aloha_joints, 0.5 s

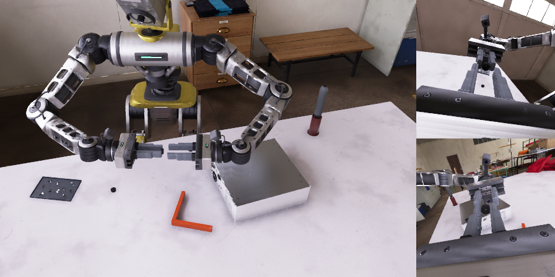R joints 58 32 -67 90 -34 39 -83, 470 54 984, -1 100 -2, 100 1 0, 17. L joints 62 53 -73 88 -13 57 -97, 471 96 984, -1 -100 0, -100 1 0, 29. Torso joints 358. Base. Camera 1261 210 1710, -76 0 -65, -1 100 0
[1.073, 0.918, -1.272, 1.537, -0.224, 0.991, -1.702, 0.27, 1.016, 0.562, -1.178, 1.562, -0.587, 0.688, -1.441, 0.16, 0.358, 0.000, 0.000, 0.000]

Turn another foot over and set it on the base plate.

[1.073, 0.917, -1.272, 1.537, -0.224, 0.990, -1.702, 0.27, 0.999, 0.546, -1.158, 1.551, -0.576, 0.693, -1.460, 0.09, 0.358, 0.000, 0.000, 0.001]
